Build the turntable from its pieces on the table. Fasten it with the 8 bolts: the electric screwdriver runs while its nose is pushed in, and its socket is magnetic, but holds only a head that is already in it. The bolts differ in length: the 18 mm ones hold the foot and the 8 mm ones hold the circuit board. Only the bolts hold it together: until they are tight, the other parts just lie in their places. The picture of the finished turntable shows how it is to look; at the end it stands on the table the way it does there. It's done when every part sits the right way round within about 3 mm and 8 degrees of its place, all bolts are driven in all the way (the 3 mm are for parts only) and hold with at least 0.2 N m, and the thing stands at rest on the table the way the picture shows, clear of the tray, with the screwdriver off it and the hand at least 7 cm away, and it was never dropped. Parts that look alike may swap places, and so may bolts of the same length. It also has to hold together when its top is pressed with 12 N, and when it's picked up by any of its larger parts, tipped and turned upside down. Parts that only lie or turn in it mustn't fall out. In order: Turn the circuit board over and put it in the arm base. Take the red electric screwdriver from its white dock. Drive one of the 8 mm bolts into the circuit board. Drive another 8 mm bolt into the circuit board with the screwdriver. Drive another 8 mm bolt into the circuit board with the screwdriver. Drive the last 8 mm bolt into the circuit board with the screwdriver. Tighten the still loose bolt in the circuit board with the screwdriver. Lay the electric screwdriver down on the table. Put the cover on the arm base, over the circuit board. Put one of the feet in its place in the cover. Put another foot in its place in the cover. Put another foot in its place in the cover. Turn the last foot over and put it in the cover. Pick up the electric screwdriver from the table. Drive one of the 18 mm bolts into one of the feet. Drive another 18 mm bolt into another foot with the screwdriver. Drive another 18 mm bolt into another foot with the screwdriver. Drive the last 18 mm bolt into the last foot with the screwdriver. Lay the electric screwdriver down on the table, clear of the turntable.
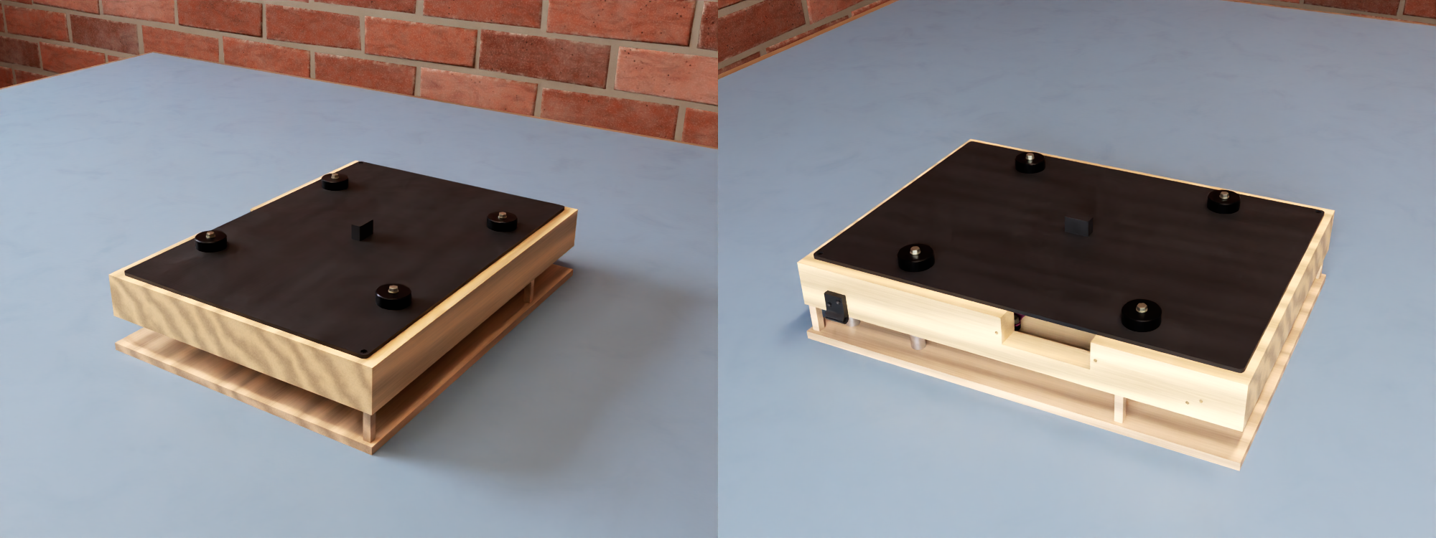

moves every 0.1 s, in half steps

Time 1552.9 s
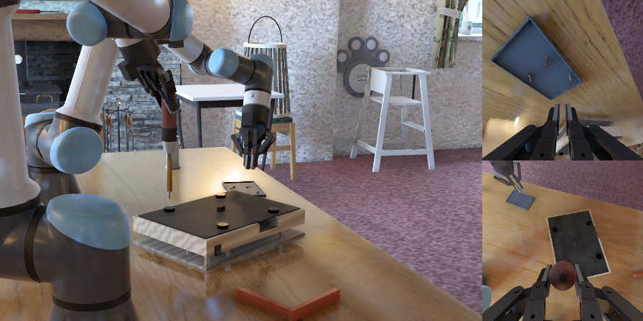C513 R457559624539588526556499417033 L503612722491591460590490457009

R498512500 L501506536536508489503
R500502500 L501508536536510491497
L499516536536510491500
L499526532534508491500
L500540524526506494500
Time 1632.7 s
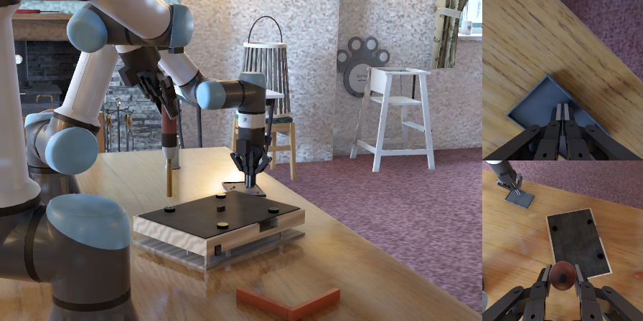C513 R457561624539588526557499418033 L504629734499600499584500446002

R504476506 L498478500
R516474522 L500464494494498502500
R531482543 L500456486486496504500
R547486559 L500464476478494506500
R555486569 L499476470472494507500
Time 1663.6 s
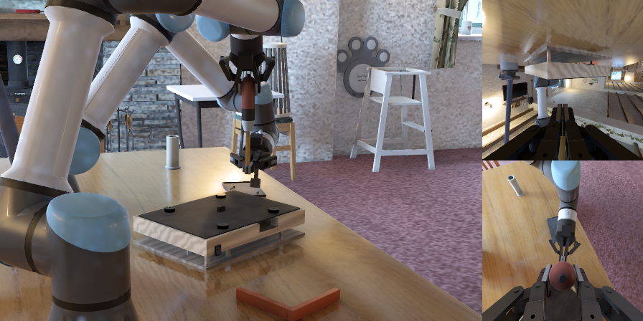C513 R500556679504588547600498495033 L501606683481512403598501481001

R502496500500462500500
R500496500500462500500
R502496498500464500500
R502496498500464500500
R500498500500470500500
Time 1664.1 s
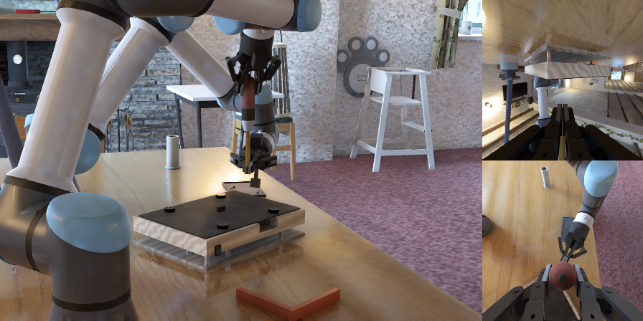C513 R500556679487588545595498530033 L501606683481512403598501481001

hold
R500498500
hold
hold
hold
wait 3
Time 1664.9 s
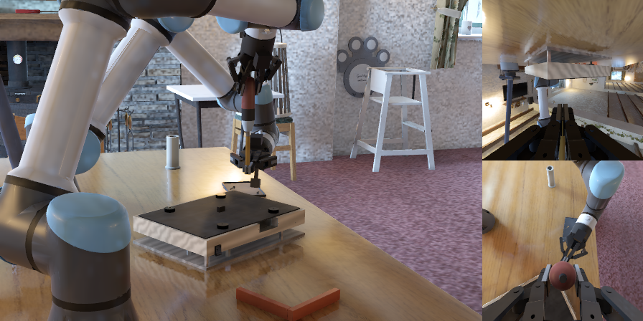C513 R500556679486588545595498533033 L501606683480512403598501480001

hold
hold
hold
hold
hold
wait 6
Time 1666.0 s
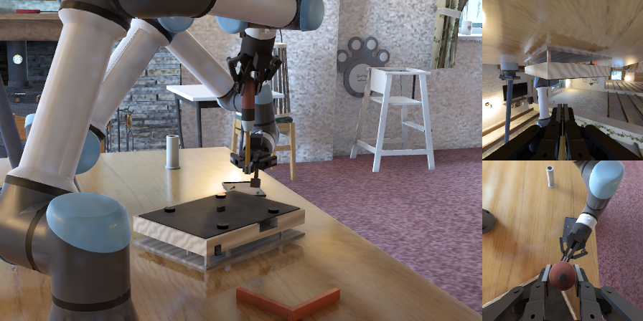C513 R500556679486588545595498533033 L501606683480512403598501480001

hold
hold
hold
hold
hold
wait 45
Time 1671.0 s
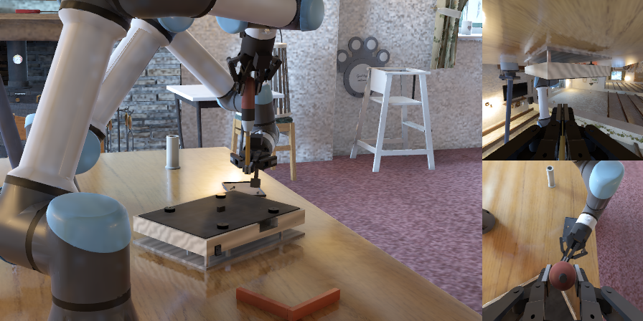C513 R500556679486588545595498533033 L501606683480512403598501480001

hold
hold
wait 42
L500500500500500500514
L500500500500500500505
hold
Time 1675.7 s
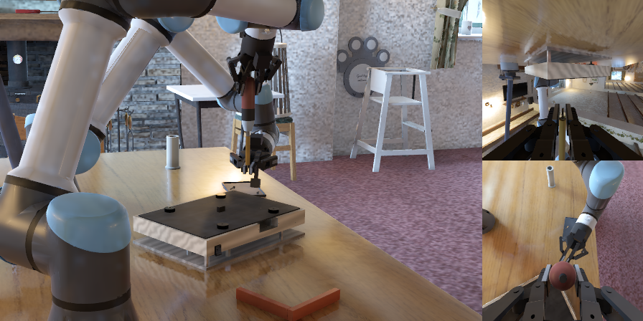C513 R500556679486588545595498533033 L501606683480512403598501480011

hold
hold
hold
hold
hold
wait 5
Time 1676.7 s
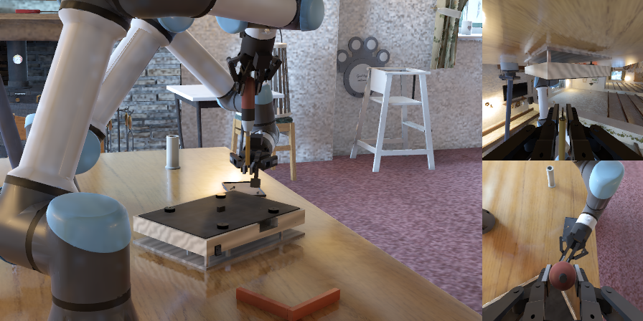C513 R500556679486588545595498533033 L501606683480512403598501480011

hold
hold
hold
hold
hold
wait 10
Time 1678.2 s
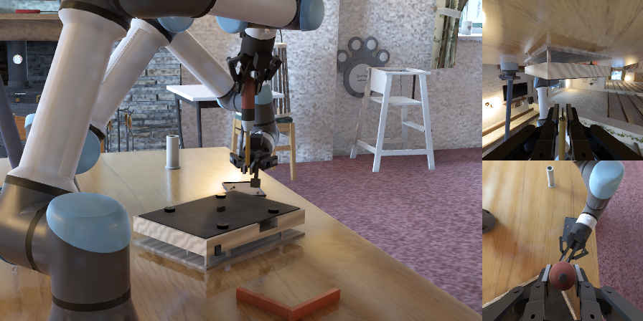C513 R500556679486588545595498533033 L501606683480512403598501480011

hold
hold
hold
hold
hold
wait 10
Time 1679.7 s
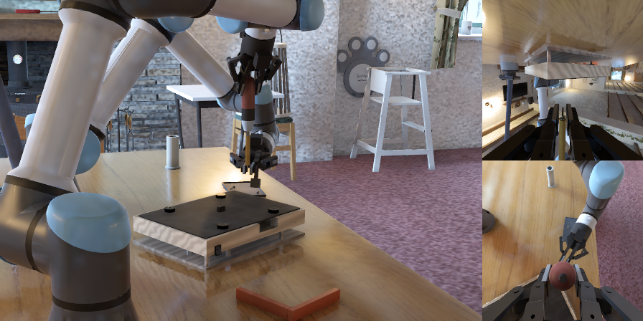C513 R500556679486588545595498533033 L501606683480512403598501480011

hold
hold
hold
hold
hold
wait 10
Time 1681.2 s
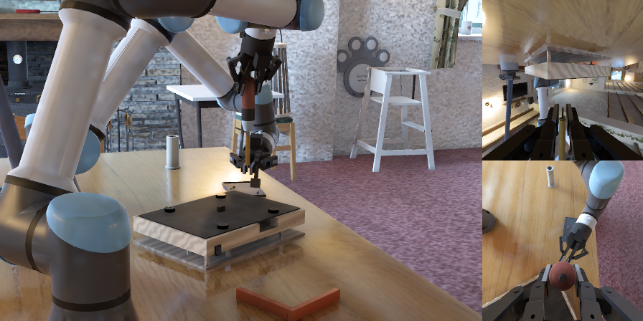C513 R500556679486588545595498533033 L501606683480512403598501480011

hold
hold
hold
hold
hold
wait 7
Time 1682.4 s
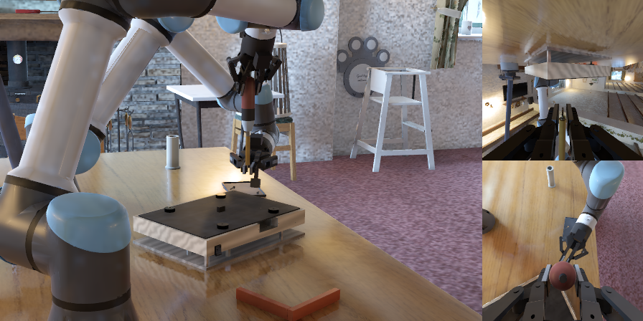C513 R500556679486588545595498533033 L501606683480512403598501480011

hold
hold
hold
hold
hold
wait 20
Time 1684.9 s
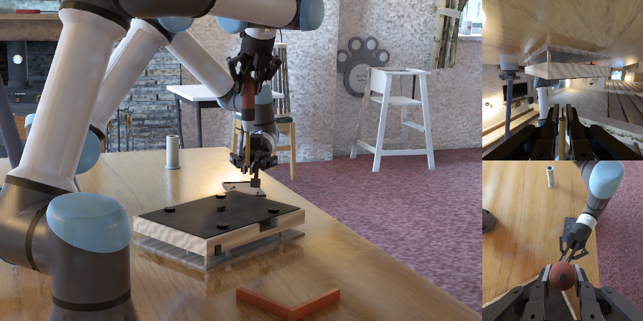C513 R500556679486588545595498533033 L501606683480512403598501480011

hold
hold
hold
hold
hold
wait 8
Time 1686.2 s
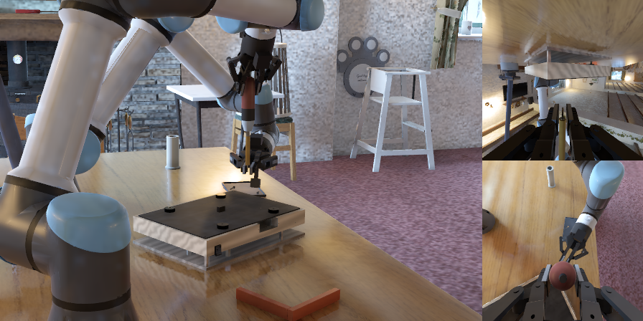C513 R500556679486588545595498533033 L501606683480512403598501480011

hold
hold
hold
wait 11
R500492498 L502500508
R500480498 L504498520
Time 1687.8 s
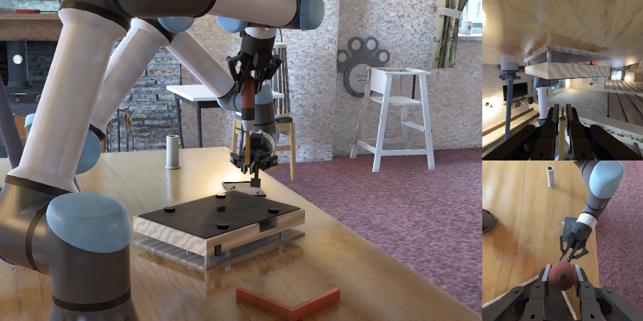C513 R500555679486588545595498533033 L501606684481512403598501480011

R502472490 L505496532500502496500
R506474478 L507496538502502490500
R511484458 L505496534502502484500
R515498438 L502498526504504478500
R519504424 L498502518505506472500
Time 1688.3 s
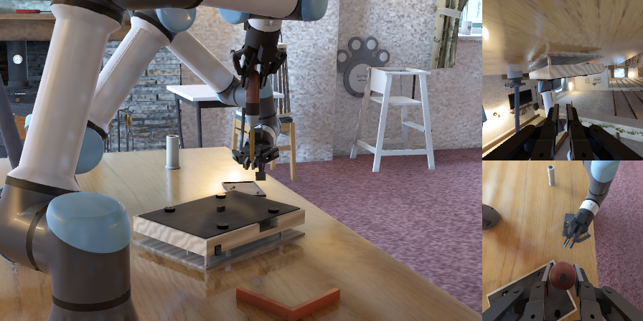C513 R503551670486588545595498532033 L503605692480517403597490478011

R520508414 L498504514505506468500
R522506410498498500500 L498504512507508466500
R524506410 L498502512509508466500
R522506412 L496502512509508466500
R520506412 L496502512507510466500
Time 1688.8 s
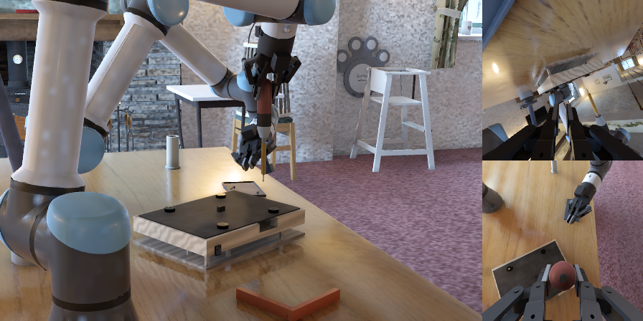C513 R509554644486588545594498533033 L501606696481530407586459469011

R522506412 L498502514507512468500
R522506416498500502500 L498502514509512468500
R517512430 L496504512509512468500
R513520450 L496504512507514468500
R509526472 L498502512507514468500
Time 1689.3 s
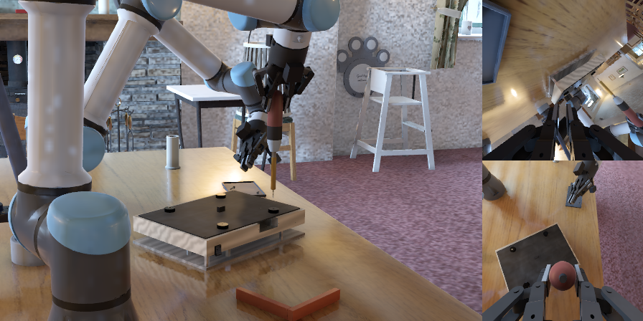C513 R514557626485588545594499533033 L501607700481541411568439458011

R504524488 L498502512509514468500
R500516496 L496504512509516468500
L496504514509516468500
L498502514509516470500
L498502512509518470500
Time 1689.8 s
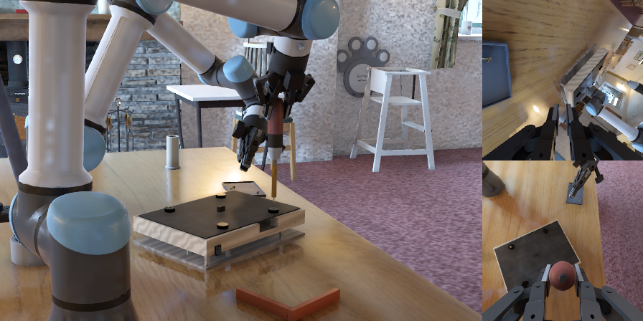C513 R514561625485588544594499533033 L500608703483554417537426444011

L496504512509520470500
L496504512509520470500
L498502514509520472500
L498502514509520472500
L498502512509520472500
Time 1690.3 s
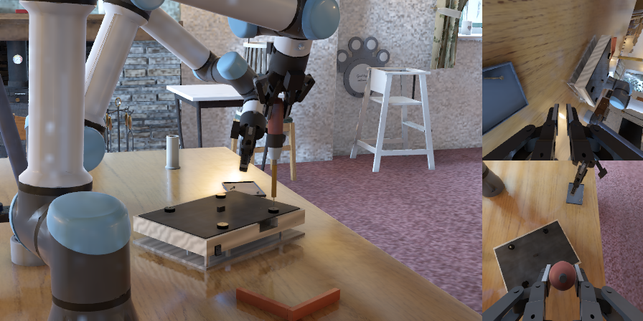C513 R514561625485588544594499533033 L499609707484563424507424435011

L496502512509522472500
L496504512508524474500
L498504514508524474500
L498502514508524474500
L498502514510524476500
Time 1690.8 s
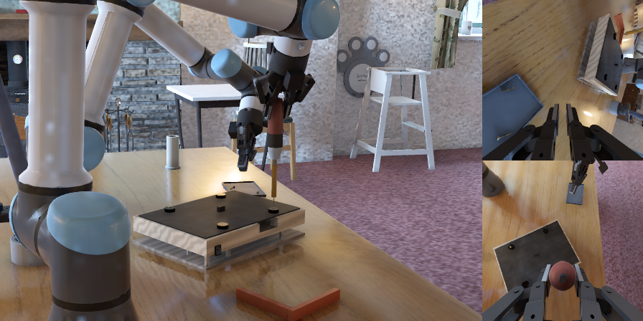C513 R514561625485588544594499533033 L498610711486574434470433432011

L496502512510524476500
L496502512508524476500
L498502514510526478500
L498502514510526478500
L498502514510526478500
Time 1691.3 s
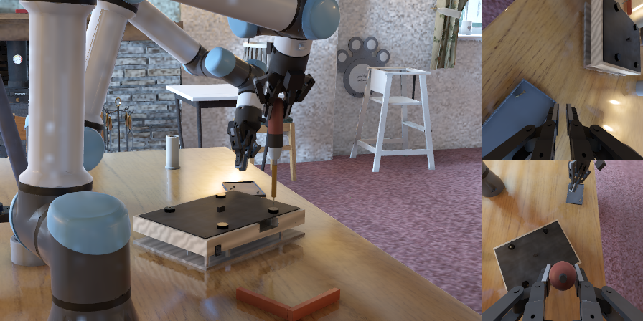C513 R514561625485588544594499533033 L497611714488582444441449438011

L496504514510528480500
L496504512510528480500
L496502512510528480500
L498502514510530482500
L498502514510530482500
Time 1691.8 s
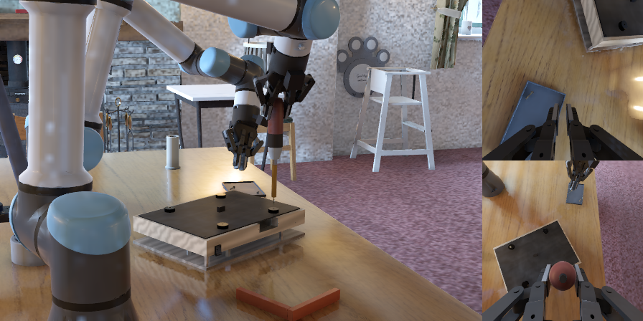C513 R514561625485588544594499533033 L496612718490589455418467454011

L496502514510530482500
L496502514510530484500
L498502514512530484500
L498502512512530484500
L498502512512530486500
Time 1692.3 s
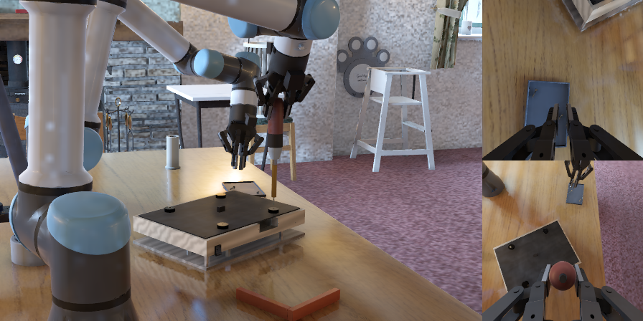C513 R514561625485588544594499533033 L495612722492594466405483475011

L498502514512530488500
L496502514512532488500
L498502514512532488500
L498502514512532490500
L496502512512532490500
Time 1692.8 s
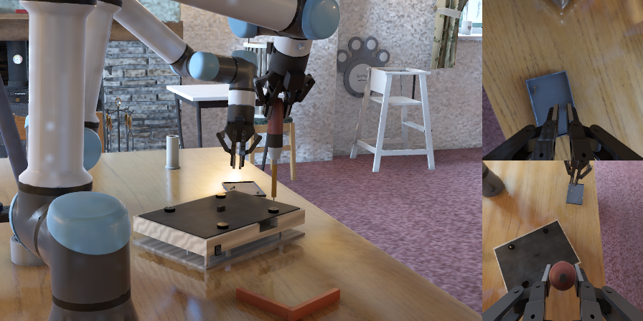C513 R514561625485588544594499533033 L495613725494597478400495504011

L496502512512532490500
L498502514512532492500
L498502514512532492500
L496502514512532492500
L496508512514532494500
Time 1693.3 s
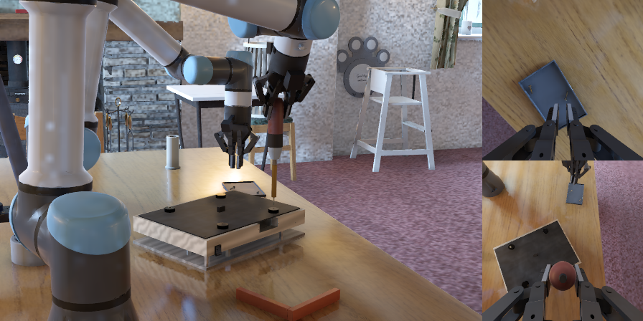C513 R514561625485588544594499533033 L494614729498600490406501535011

L498518512514532496500
L498532510510526496500
L498546508508518498500
L498546504504510500500
L500534502502504500500
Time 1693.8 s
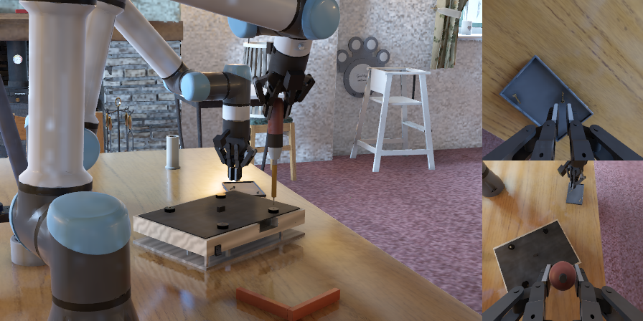C513 R514561625485588544594499533033 L493624731499600499416499554011

L500520500
hold
hold
L500500500
hold
hold
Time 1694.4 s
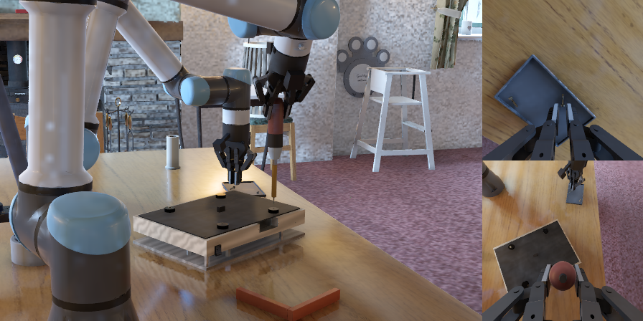C513 R514561625485588544594499533033 L493626731499600499416499554011

hold
hold
hold
hold
hold
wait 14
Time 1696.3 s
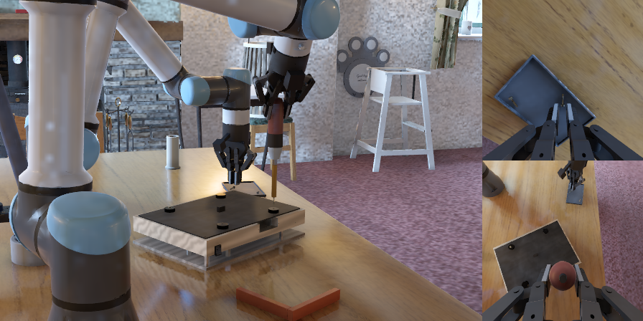C513 R514561625485588544594499533033 L493626731499600499416499554011

hold
hold
hold
hold
hold
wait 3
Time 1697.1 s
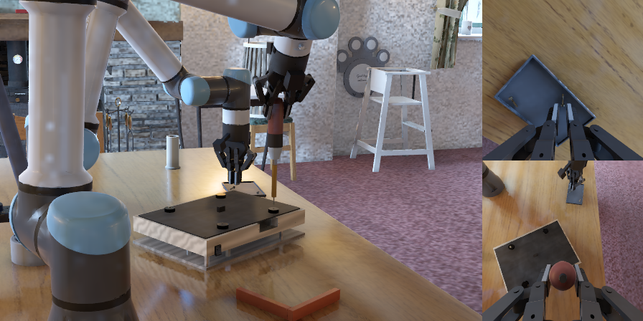C513 R514561625485588544594499533033 L493626731499600499416499554011

hold
hold
hold
hold
hold
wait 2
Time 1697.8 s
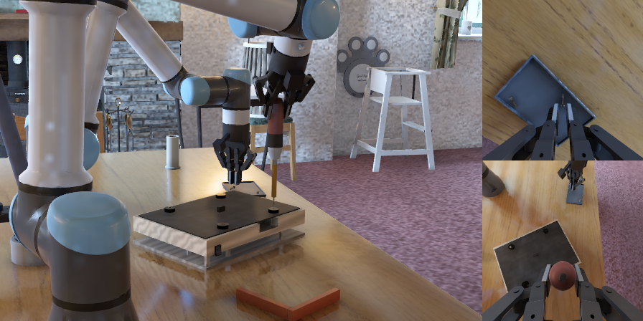C513 R514561625485588544594499533033 L493626731499600499416499554011

hold
hold
hold
hold
hold
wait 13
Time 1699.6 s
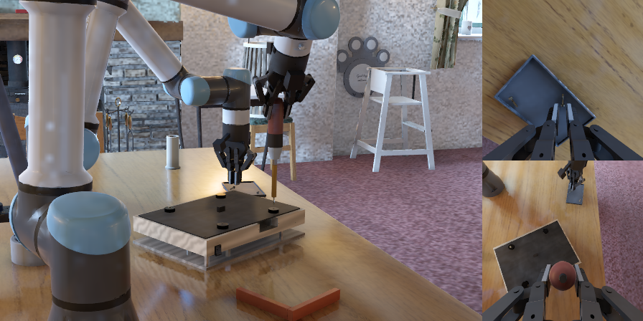C513 R514561625485588544594499533033 L493626731499600499416499554011

hold
hold
hold
hold
hold
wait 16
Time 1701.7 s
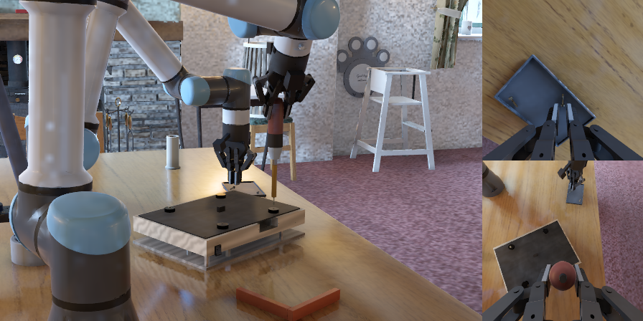C513 R514561625485588544594499533033 L493626731499600499416499554011

hold
hold
hold
hold
hold
hold
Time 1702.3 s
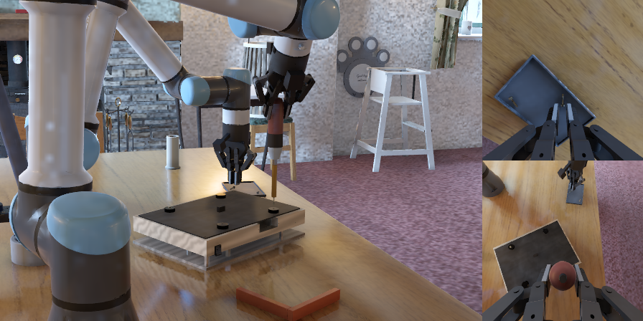C513 R514561625485588544594499533033 L493626731499600499416499554011

hold
hold
hold
hold
hold
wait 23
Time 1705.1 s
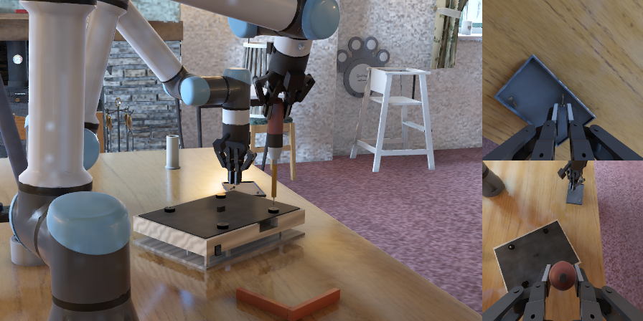C513 R514561625485588544594499533033 L493626731499600499416499554011

hold
hold
hold
hold
hold
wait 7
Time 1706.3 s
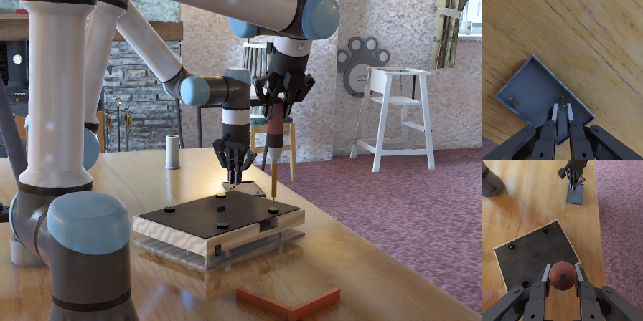C513 R514561625485588544594499533033 L493626731499600499416499554011

hold
hold
hold
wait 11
R500500500
R500504500
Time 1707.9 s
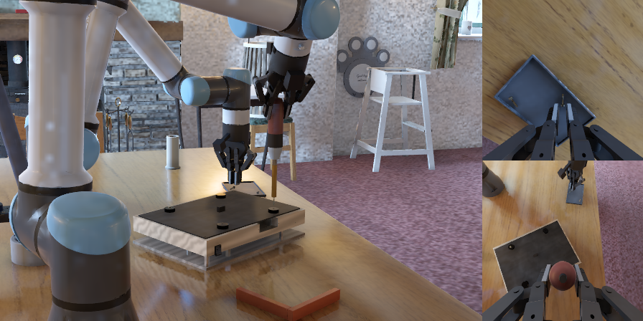C513 R514561625485588544594499533033 L493626731499600499416499554011

R500506500
R500504498
R500504498
R500504500
R500506500
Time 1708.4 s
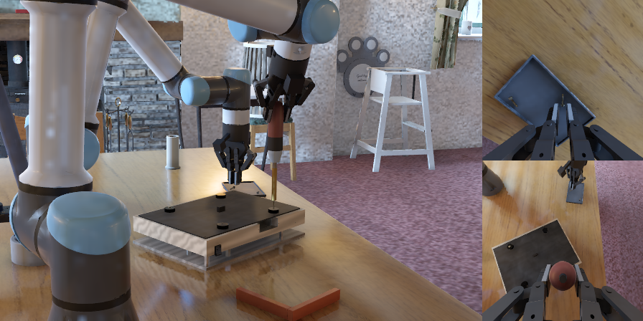C513 R514563625485588544594499533033 L493626731499600499416499554011

R502506500
R502506500
R500504500
R500504500
R500504500
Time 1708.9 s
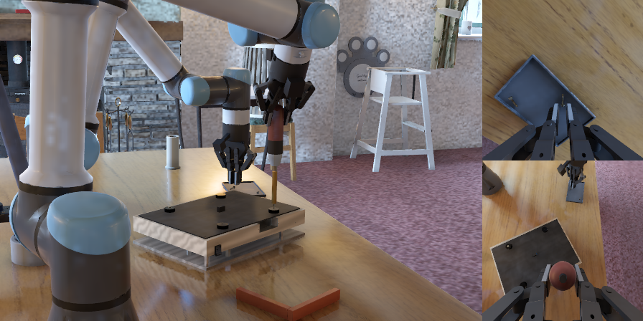C513 R515565625485588544594499533033 L493626731499600499416499554011

R500504500
R500504500
R500504500
R500498500
hold
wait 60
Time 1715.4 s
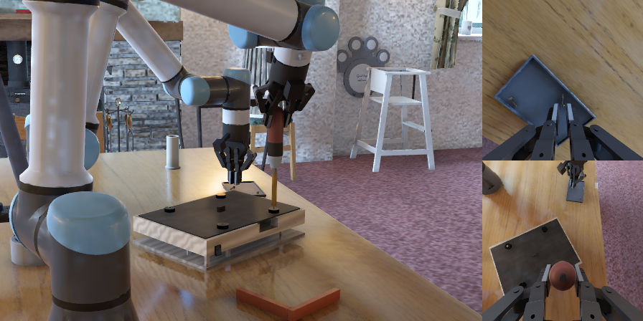C513 R515566625485588544594499533033 L493626731499600499416499554011

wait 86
R500502500
R498506500
R498510500
hold
R498508500
R498508500
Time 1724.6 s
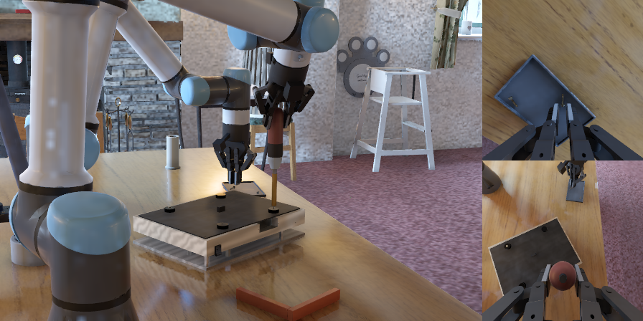C513 R514566625486588544594499533033 L493626731499600499416499554011

R498508500
R498510498
R500508498
R502508498
R502510500
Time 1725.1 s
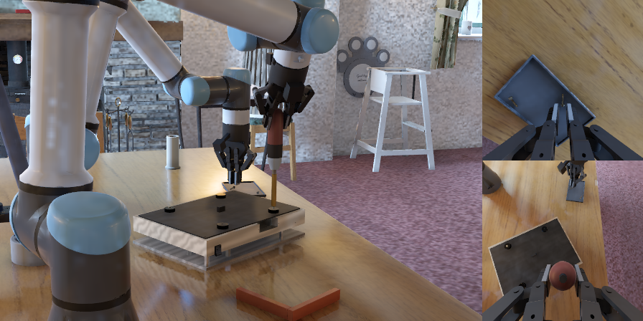C513 R514567624485588545594499533033 L493626731499600499416499554011

R502510502
hold
R500508502
R498508502
R496510500
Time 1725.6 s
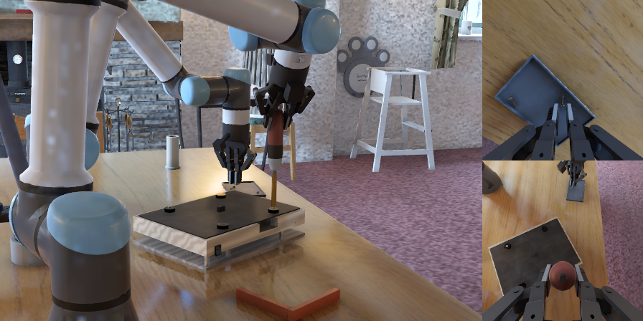C513 R515567625485589544594499533033 L493626731499600499416499554011

hold
R500508498
hold
R500510500
hold
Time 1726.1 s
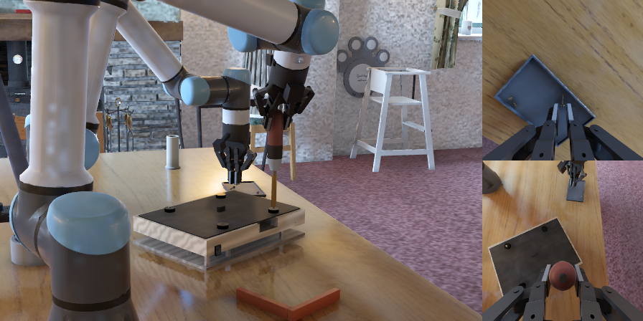C513 R514567625485588544594499533033 L493626731499600499416499554011

hold
R500510500
hold
hold
hold
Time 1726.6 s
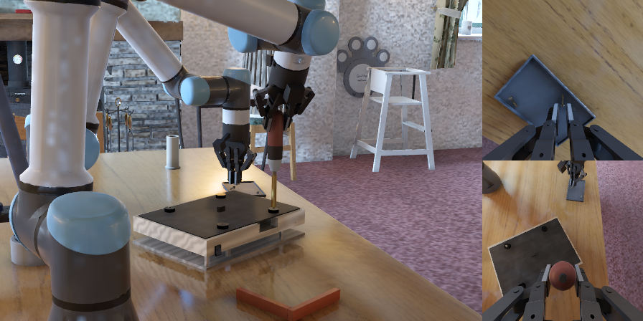C513 R514567625485588544594499533033 L493626731499600499416499554011

hold
R500510500
hold
hold
R498510500
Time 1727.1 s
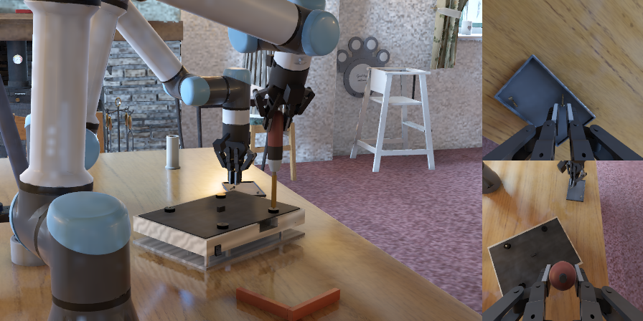C513 R515568625485588544594499533033 L493626731499600499416499554011

hold
R500510500
hold
hold
hold
